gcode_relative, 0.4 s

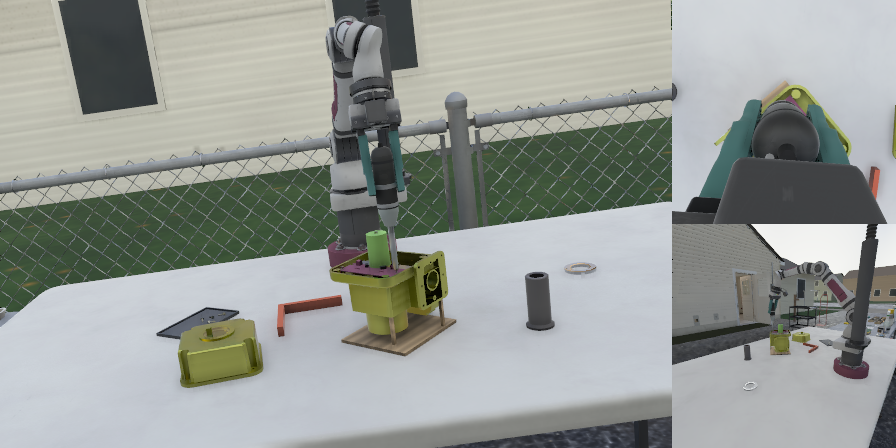R 555 42 1043, 32 1 -95, 3 -100 0, 35. Camera 1689 -28 1258, -97 -2 -23, 2 99 -14

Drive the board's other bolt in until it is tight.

G91 G1 X-0.1 Y-0.1 Z-2.6 A0.0 B0.0 C0.0 S0.3
